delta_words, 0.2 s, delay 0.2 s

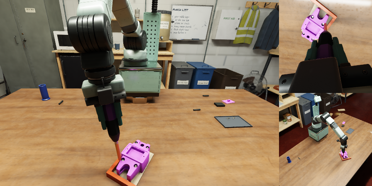R -71 229 316, 12 99 2, -95 12 -28, 32. Camera 1187, 1 41 91, 100 -3 0

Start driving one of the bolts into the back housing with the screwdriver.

R right 11 up 1 away 3 tipleft 2 close 32
